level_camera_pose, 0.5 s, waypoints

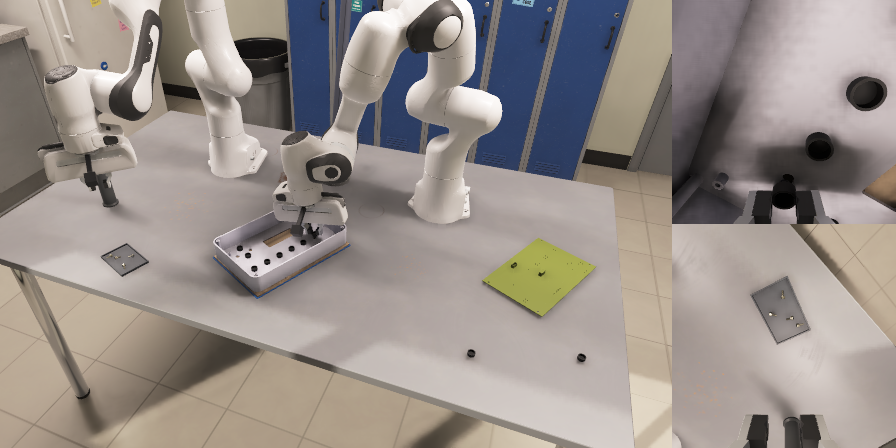R -591 660 1067, 1 100 0, -93 1 -37, 21. L -66 841 1113, 14 99 -2, -94 14 31, 16. Camera 880, 0 59 81, 100 1 0
R352665517501600500407501463021 L483710528514599498406514531016

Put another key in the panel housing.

R352665517500600500407500463021 L483712528514599498406514532000
